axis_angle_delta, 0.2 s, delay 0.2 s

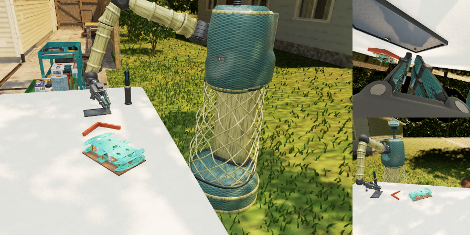R 664 -475 50, 26 83 -50, -95 30 0, 11. Base. Camera 1633 641 599, -77 -50 -40, -56 83 3

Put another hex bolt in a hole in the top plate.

position: 0.3 0.6 -1.7; rotation: -0.63 -0.15 -0.76 0.2
